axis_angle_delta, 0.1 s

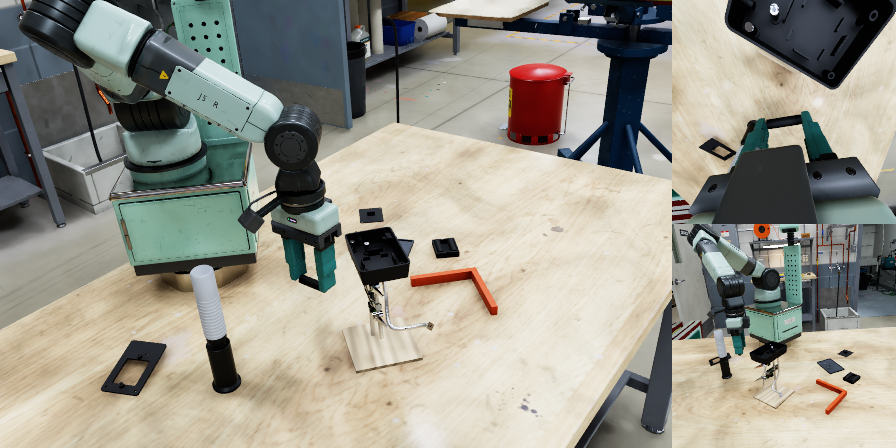R 375 240 197, 1 1 -100, 69 73 1, 48. Camera 1174 269 727, -87 2 -49, 7 99 -9

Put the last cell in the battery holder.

position: -2.3 2.0 4.0; rotation: 0.00 0.00 1.00 9.1; gripper: 4.6
